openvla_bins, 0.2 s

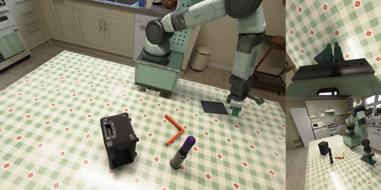R 509 98 779, 29 73 62, -54 66 -53, 12. Camera 651, 9 -71 -70

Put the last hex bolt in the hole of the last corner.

102 91 174 132 85 138 32
